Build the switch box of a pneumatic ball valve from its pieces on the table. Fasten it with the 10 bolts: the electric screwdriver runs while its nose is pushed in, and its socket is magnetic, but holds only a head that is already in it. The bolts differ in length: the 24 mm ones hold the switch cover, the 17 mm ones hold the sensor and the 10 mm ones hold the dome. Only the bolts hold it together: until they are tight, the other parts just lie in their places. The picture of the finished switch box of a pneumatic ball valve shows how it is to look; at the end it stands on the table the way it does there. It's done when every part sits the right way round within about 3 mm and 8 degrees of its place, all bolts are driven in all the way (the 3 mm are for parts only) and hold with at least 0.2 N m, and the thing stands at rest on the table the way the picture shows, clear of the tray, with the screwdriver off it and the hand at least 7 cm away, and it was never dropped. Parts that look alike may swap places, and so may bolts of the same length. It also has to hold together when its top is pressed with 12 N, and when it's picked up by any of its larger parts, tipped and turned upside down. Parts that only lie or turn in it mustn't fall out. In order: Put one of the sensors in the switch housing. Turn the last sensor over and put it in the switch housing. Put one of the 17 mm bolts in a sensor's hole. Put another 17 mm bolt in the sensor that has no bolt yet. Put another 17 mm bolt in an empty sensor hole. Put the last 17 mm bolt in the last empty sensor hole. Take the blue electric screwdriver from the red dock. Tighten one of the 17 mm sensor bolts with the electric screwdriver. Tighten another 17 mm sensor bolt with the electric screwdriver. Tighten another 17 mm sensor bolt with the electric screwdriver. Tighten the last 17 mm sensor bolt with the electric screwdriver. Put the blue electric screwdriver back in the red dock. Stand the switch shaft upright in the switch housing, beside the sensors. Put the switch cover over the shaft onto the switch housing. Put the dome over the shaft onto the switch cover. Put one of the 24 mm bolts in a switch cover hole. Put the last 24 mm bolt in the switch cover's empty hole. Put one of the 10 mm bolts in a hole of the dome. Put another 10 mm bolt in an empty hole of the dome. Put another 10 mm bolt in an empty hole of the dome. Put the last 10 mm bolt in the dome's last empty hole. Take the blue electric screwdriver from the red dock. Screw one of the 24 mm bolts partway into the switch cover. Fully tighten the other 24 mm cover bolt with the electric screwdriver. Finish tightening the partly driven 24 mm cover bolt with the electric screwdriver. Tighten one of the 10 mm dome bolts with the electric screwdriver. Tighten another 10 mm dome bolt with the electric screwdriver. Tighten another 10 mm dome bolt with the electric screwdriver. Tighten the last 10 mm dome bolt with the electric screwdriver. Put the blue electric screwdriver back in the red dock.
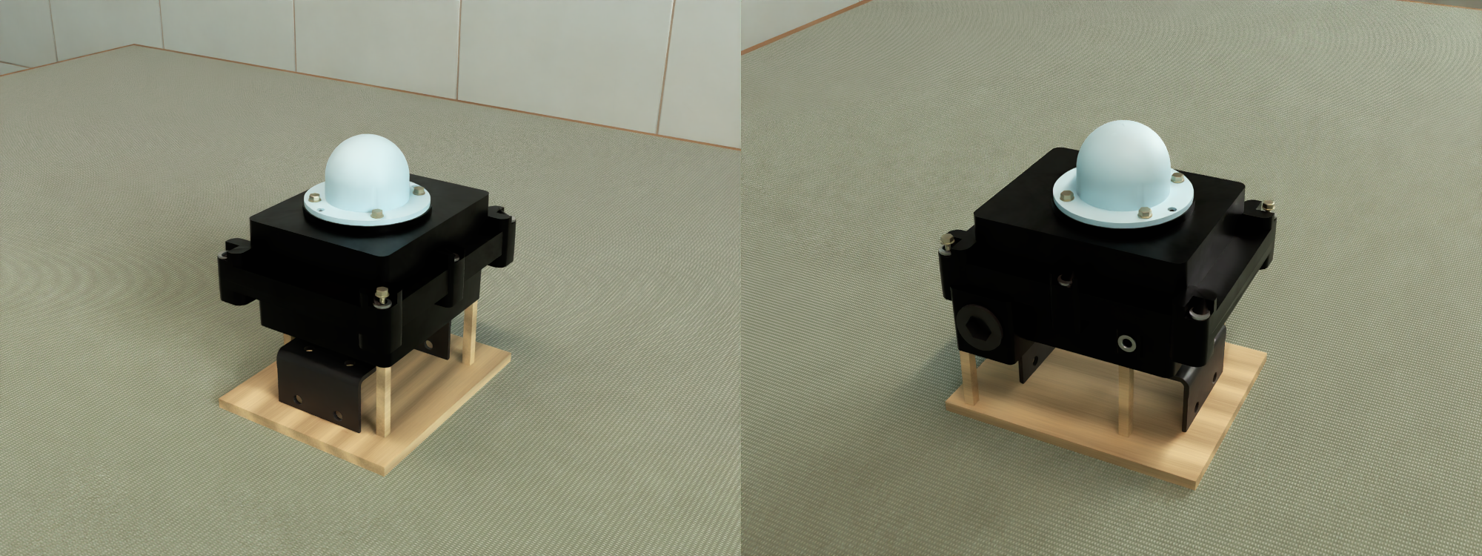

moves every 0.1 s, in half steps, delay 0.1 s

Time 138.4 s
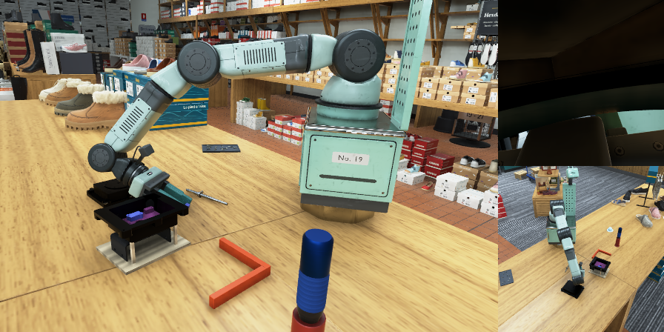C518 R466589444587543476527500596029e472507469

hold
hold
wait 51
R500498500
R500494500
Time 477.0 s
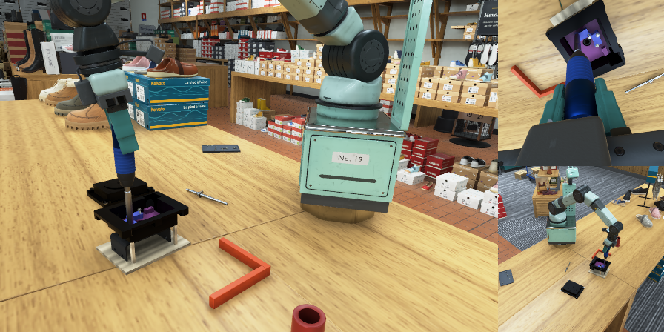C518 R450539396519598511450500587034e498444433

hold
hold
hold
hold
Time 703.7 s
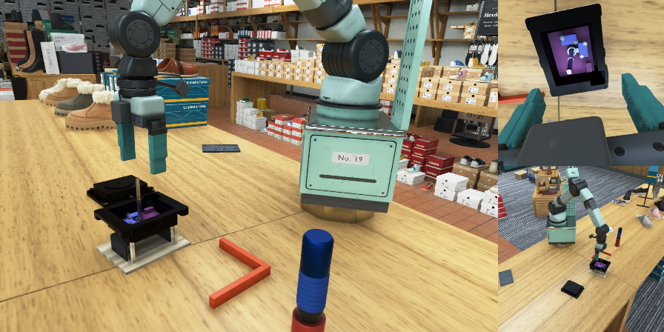C518 R451551409500600500426500567094e502436439

R442502574
R440510585501502498500
R443516584
R447524585
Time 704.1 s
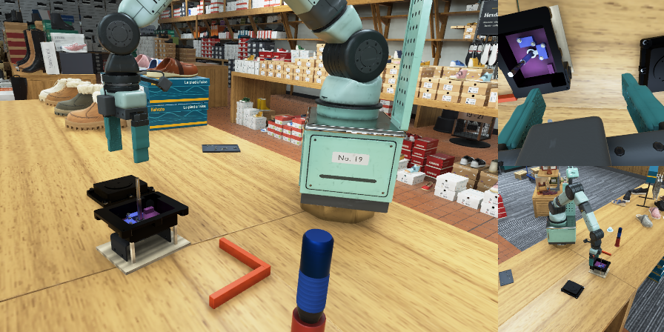C518 R439551424501600501426500568094e496439447

R449528589499502502500
R456532589
R460538587
R463542587
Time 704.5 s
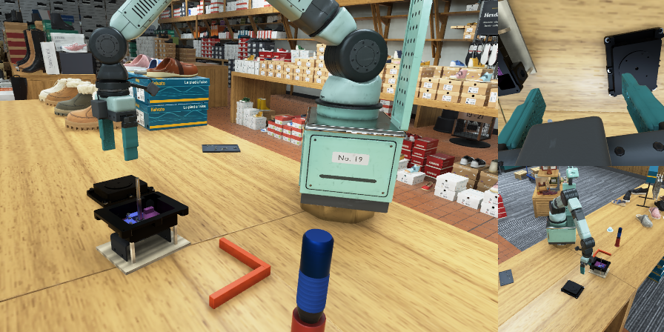C518 R428557443501600500427501568094e489445458

R469546586
R474550577
R478550565
R485542546
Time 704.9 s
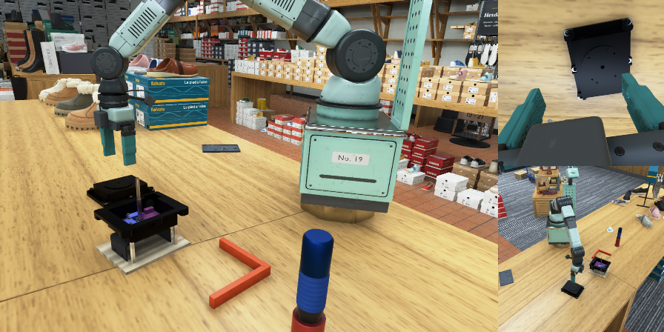C518 R421567460501600500427501568094e483455467

R491536533502502501500
R496524517
R497514508
hold
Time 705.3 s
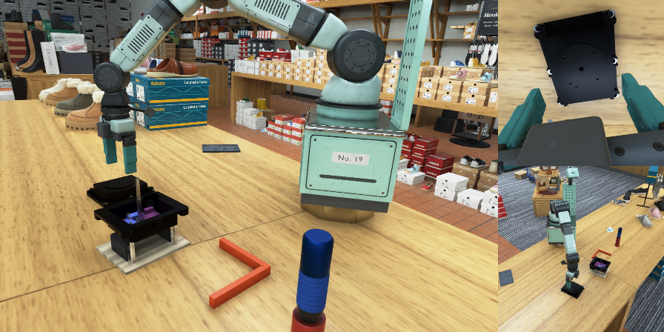C518 R419574468500600500427500569094e480461471

hold
hold
hold
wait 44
R500504500
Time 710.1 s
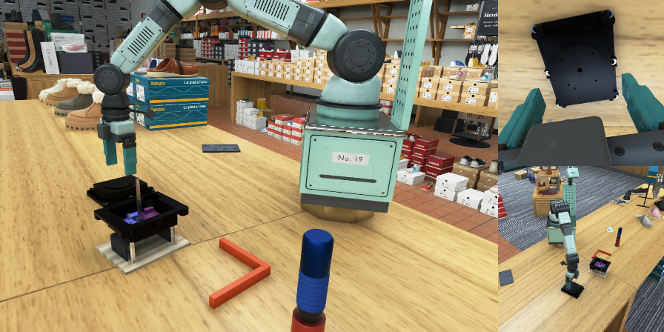C518 R419575468500600501427500569094e480461471

R498508499
R498514499
R497518498
R498522496
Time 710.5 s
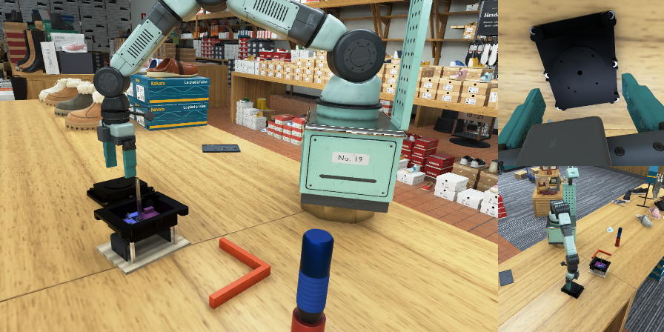C518 R419577468500600501427500569094e479463471

R498524496
R497522498
R498520499
R498516499
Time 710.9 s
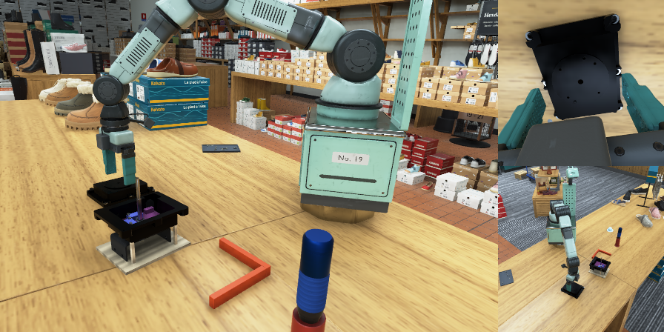C518 R418582467500600501427500569094e478467471

R498512499
R500510500
R500510500
R499512502
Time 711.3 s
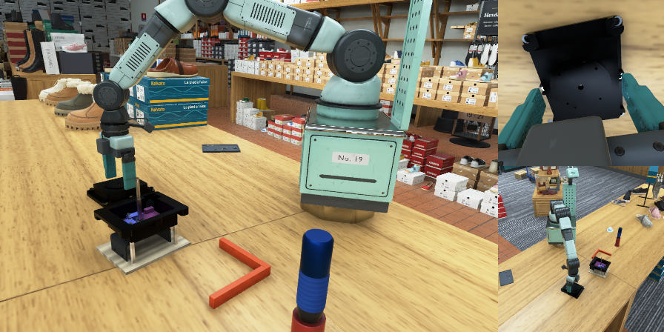C518 R418584467500600501427500569094e477469471

R500512500
R500510500
R500508500
R500508500
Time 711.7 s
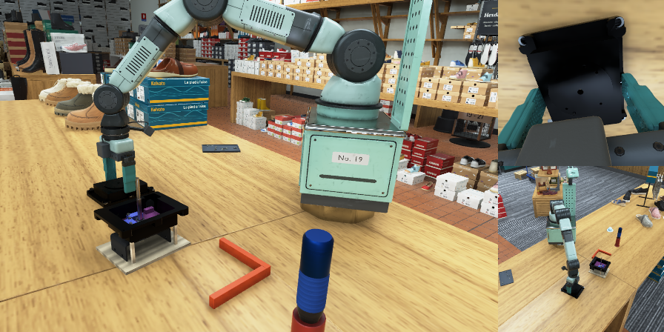C518 R418586467500600501427500569094e476471471

hold
hold
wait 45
R500500500500500500460
R500500500500500500460
